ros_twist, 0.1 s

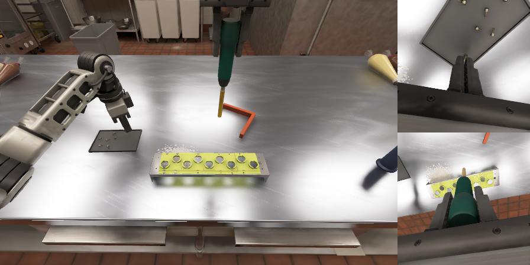R 484 -56 307, 2 1 -100, 0 -100 -1, 34. L 540 234 41, 3 -6 -100, 87 50 0, 2. Base. Head 0 45. Camera 122 0 435, 71 0 -71, 0 -100 0

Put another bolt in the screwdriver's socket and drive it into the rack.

right_twist: {linear: {x: 0.000, y: 0.000, z: 0.000}, angular: {x: 0.00, y: 0.00, z: 0.00}}
right_gripper: {position: 0.025}
left_twist: {linear: {x: -0.013, y: -0.076, z: 0.015}, angular: {x: -0.51, y: -0.21, z: -1.34}}
left_gripper: {position: 0.004}
cmd_vel: {linear: {x: 0.000, y: 0.000}, angular: {z: 0.00}}
head: {pan: 0.00, tilt: 0.00}
